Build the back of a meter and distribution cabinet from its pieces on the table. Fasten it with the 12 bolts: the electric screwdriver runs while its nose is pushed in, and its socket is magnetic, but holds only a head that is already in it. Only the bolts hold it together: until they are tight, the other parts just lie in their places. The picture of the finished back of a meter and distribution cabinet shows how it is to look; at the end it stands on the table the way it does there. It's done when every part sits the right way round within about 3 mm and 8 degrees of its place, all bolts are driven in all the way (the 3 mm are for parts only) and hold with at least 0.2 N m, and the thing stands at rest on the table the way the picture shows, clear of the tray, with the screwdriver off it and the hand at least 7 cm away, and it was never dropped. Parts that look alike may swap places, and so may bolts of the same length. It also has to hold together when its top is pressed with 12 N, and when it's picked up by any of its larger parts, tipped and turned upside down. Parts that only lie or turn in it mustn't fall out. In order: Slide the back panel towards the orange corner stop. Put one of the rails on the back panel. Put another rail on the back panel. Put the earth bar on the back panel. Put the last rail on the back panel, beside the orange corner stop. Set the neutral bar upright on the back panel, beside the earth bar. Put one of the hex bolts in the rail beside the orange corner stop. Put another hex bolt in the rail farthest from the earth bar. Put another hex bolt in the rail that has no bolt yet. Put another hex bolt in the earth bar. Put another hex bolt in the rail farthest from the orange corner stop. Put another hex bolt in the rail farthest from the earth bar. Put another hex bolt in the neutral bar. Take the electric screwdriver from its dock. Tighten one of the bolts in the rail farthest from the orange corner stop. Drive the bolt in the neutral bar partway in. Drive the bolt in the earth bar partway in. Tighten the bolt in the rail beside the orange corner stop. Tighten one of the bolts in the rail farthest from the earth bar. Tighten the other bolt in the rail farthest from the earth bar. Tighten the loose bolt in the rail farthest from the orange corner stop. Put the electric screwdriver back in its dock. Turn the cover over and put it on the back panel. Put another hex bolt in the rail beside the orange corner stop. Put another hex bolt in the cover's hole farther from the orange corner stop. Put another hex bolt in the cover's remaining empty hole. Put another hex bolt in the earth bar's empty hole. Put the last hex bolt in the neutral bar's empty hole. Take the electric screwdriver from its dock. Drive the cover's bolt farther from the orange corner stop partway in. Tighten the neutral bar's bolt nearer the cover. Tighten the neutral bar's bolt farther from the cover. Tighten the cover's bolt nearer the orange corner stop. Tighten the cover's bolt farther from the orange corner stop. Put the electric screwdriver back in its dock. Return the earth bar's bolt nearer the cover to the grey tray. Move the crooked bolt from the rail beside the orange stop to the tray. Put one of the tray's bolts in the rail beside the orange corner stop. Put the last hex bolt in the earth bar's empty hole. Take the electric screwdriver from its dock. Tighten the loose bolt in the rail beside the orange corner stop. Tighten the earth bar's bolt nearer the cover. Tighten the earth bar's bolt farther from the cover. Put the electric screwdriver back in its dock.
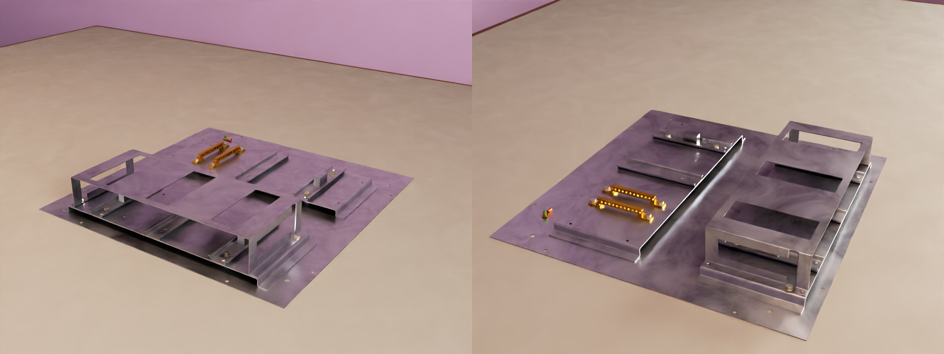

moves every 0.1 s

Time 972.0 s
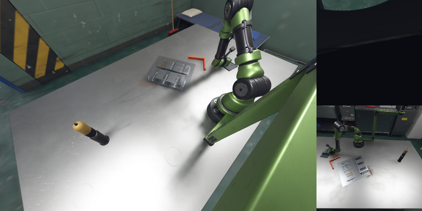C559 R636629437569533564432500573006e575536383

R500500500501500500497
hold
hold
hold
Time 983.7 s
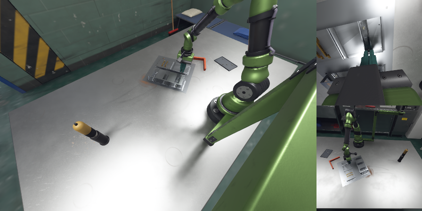C559 R542628401501600503593500462005e566513354

hold
R500501499
R500501500
hold
hold
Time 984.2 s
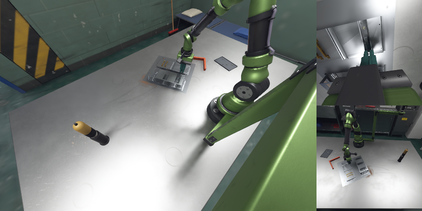C559 R542629401501600503593500462005e566513354

hold
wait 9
R500502501
hold
R500502500
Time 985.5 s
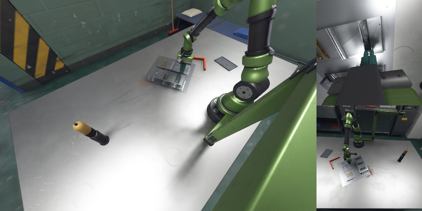C559 R542629401501600502593500462005e566513354

R500501500501499500500
hold
R501501500500500500500
hold
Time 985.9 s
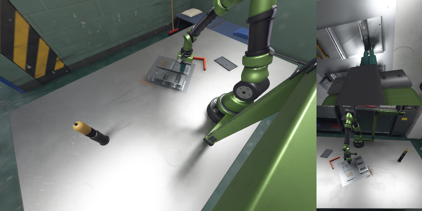C559 R542629401501600503593500463005e566513354

hold
R501501501
hold
R500501500
hold
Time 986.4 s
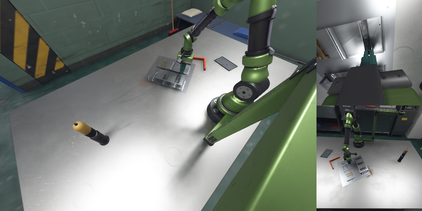C559 R542629401501600503593500463005e566513354

hold
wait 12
R500500500
hold
hold
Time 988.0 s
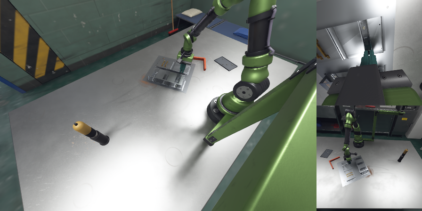C559 R542629401501600503593500463005e566513354

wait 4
R500500500500500500515
R500500500500500500511
hold
hold
hold
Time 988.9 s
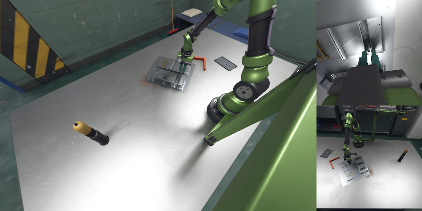C559 R542629401501600503593500463016e566513354

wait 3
R500498500
R500496500
R500495500500500500511
R500495500
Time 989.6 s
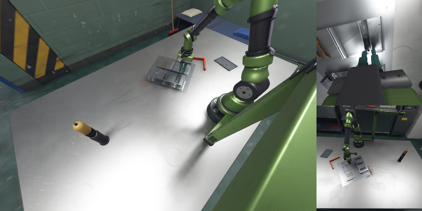C559 R542628401501600503593500463016e566513353

R499496500
hold
R500499500
hold
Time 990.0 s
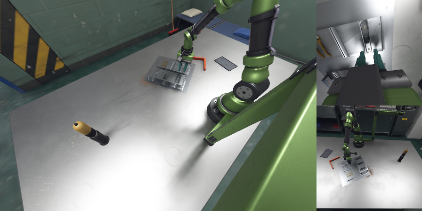C559 R542627401501600503593500463027e567512353

hold
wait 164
R501499500
R502495500499502501500
R506492501498506502500
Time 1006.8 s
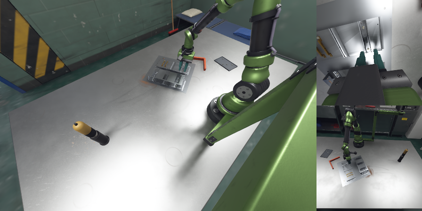C559 R542625401500600502592501460027e567512352

R512492504496512503500
R520492505494518505500
R527490507492524506500
R532490508491529508500e523498506
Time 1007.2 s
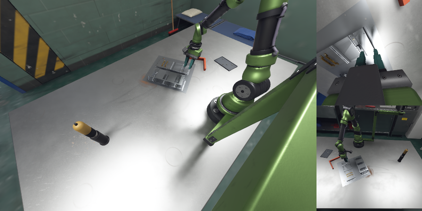C559 R552621404491599493575502434027e573511353

R535490509491531510500
R537491509492531511500
R536494510493532512500
R536496510494532512500
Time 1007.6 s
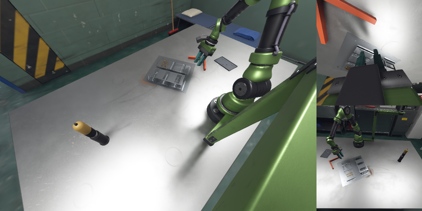C559 R568618408469595491534502406027e584510356

R536497510496532513500
R536498510498532513500
R536499510500532513500
R536500509501531514500
